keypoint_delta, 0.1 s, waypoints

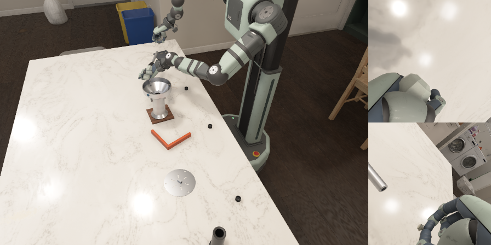R -145 690 1353, -3 100 6, -100 -4 5, 0, tips 16 35 90, 17 45 92, 6 37 55, -9 35 49. L -246 739 1114, -100 -8 1, 8 -99 -10, 0, tips 31 -51 88, 17 -30 65, 5 -28 62, -8 -25 58. Base. Camera 1613, 0 70 71, 100 1 0

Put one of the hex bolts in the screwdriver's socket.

R498490492499500499499500496t501509494i501491493m500501499r500500500 L500499500499501500499501500t498488493i500494478m500492479r499489480 B500499500
